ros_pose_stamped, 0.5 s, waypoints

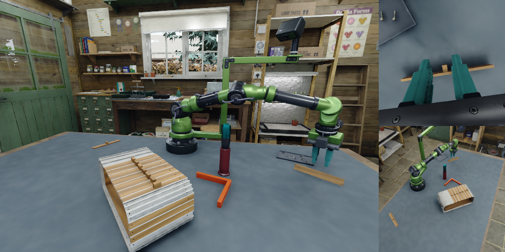R 164 591 59, -13 11 -98, 64 77 0, 30. Camera 864 198 366, -95 -17 -26, -18 98 0
pose: {position: {x: 0.1644, y: 0.5909, z: 0.0585}, orientation: {x: -0.337, y: -0.937, z: -0.028, w: 0.082}}
gripper: {position: 0.0298}

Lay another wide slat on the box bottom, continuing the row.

pose: {position: {x: 0.1708, y: 0.5868, z: 0.0290}, orientation: {x: -0.337, y: -0.937, z: -0.028, w: 0.082}}
